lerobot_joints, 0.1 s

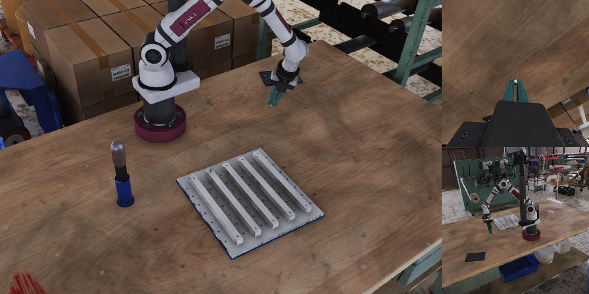R joints -54 39 102 5 60 66, 164 337 74, -33 2 -94, -65 -73 21, 6. Camera 1101 -553 968, -61 45 -65, 57 82 3
{"j1.pos": -53.7, "j2.pos": 39.4, "j3.pos": 102.0, "j4.pos": 4.8, "j5.pos": 59.9, "j6.pos": 66.3, "grip.pos": 8}

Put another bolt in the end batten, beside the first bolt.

{"j1.pos": -51.2, "j2.pos": 37.6, "j3.pos": 102.8, "j4.pos": -6.3, "j5.pos": 59.8, "j6.pos": 77.8, "grip.pos": 0}
